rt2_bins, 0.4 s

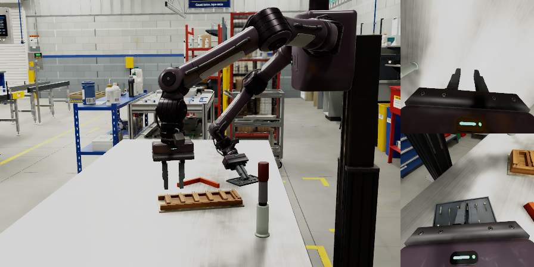R 307 -239 784, -47 65 -59, 81 58 0, 6. L 521 483 976, 0 0 -100, 97 26 0, 31. Base. Camera 348 1609 1336, 8 -98 -19, -100 -8 -1

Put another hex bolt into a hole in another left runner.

0 144 156 143 118 88 143 255 128 128 128 128 128 128 183 128 128 128
